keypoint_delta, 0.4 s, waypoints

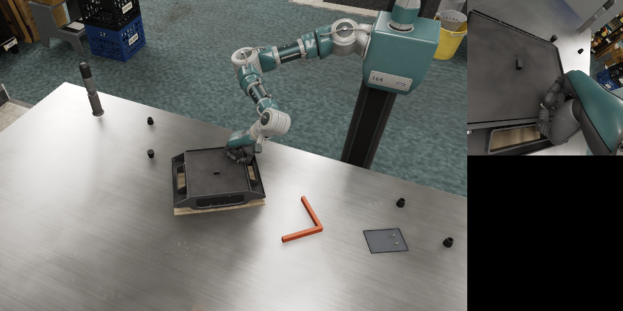R 20 938 904, -1 100 0, -93 -1 37, 4, tips 18 33 106, 18 61 108, 7 43 74, -10 40 66, -21 39 59. Base. Camera 1010, 0 71 70, 100 -1 0

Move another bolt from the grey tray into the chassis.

R502484498504500498496500502i500499500m500500500r500500499l500500500 B500500500
